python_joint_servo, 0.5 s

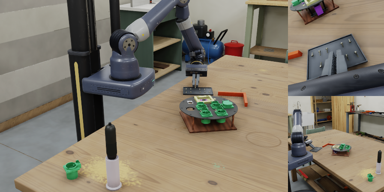R joints -52 63 88 -43 79 -21, 381 162 30, 19 -84 -51, -98 -21 -1, 6. Torso joints 467. Base. Camera 808 -1482 652, -37 85 -38, 92 39 -2
arm.servo_j([-0.899, 1.102, 1.544, -0.751, 1.376, -0.375])
arm.gripper.move(0.006)
torso.move(0.467)
base.move(0.000, 0.000, 0.000)

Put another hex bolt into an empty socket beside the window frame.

arm.servo_j([-0.660, 0.785, 1.856, -0.870, 1.030, -0.151])
arm.gripper.move(0.003)
